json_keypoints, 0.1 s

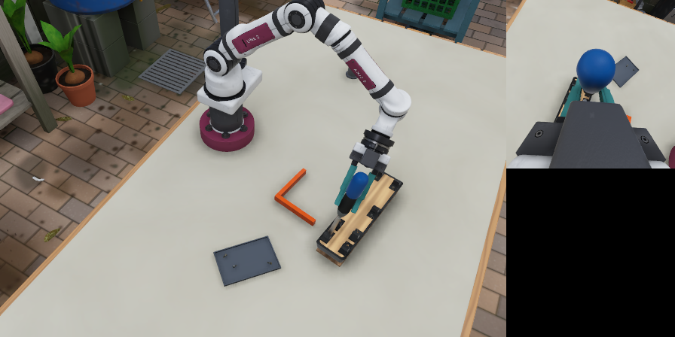R 451 -201 937, -5 -71 -70, -99 -7 14, 29. Camera 539 -804 1764, -31 55 -78, 87 49 1
{"arm": {"points": [456.6, -115.1, 1020.6, 475.0, -198.9, 933.3, 426.5, -202.4, 940.2]}}

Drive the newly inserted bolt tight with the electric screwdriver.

{"arm": {"points": [448.9, -119.3, 1021.1, 453.4, -201.9, 933.5, 433.6, -203.2, 936.0]}}
